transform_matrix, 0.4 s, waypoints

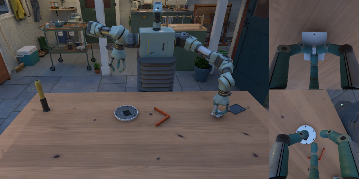R 457 -290 1061, -18 -15 -97, -45 89 -5, 32, tips 0 -24 147, 21 12 147, -21 12 147. L 584 359 788, 0 0 -100, 40 92 0, 7, tips 0 13 133, 10 -6 133, -9 -5 132. Base. Camera 1536 -179 1545, -86 0 -51, 1 100 -1
right matrix: -0.876 -0.446 -0.181 0.457 -0.424 0.893 -0.150 -0.290 0.229 -0.055 -0.972 1.061; gripper: 0.032; thumb: 0.000 -0.024 0.147; index: 0.021 0.012 0.147; middle: -0.021 0.012 0.147
left matrix: -0.916 0.402 -0.003 0.584 0.402 0.916 0.001 0.359 0.003 0.000 -1.000 0.788; gripper: 0.007; thumb: 0.000 0.013 0.133; index: 0.010 -0.006 0.133; middle: -0.009 -0.005 0.132
base: 0.000 0.000 0.000

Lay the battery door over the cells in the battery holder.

right matrix: -0.877 -0.445 -0.182 0.457 -0.423 0.894 -0.148 -0.290 0.228 -0.053 -0.972 1.061; index: 0.020 0.012 0.147
left matrix: -0.915 0.403 -0.002 0.584 0.403 0.915 0.001 0.359 0.002 0.000 -1.000 0.815; gripper: 0.000; thumb: 0.000 0.009 0.130; index: 0.006 -0.001 0.129; middle: -0.008 -0.005 0.132
